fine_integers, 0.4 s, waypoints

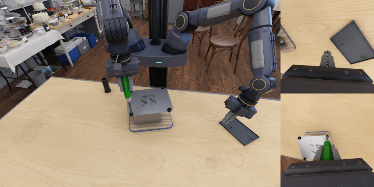R 587 -2 292, 1 0 -100, 36 -93 0, 27. L 489 435 65, 16 -36 -92, 16 93 -33, 2. Camera 1000 199 657, -71 -25 -66, -26 96 -8
58705,-169,29228,30853,5719,104,2698,48881,43545,6469,1899,29041,-5241,170

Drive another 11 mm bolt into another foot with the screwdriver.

58707,-155,28826,30860,5714,65,0,47988,38470,8423,-5679,29467,-9365,0
